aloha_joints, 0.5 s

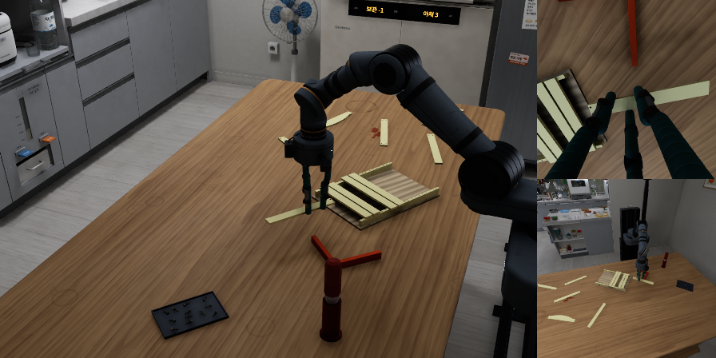R joints 1 15 47 80 -17 62 -24, 638 -118 82, -1 0 -100, 14 99 0, 35. Torso joints 703. Base. Camera 182 1202 945, 35 -80 -49, -92 -39 -2
[0.011, 0.255, 0.818, 1.404, -0.300, 1.089, -0.413, 0.28, 0.703, 0.000, 0.000, 0.000]

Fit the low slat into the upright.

[0.010, 0.363, 0.779, 1.479, -0.305, 1.056, -0.123, 0.24, 0.703, 0.000, 0.000, 0.000]
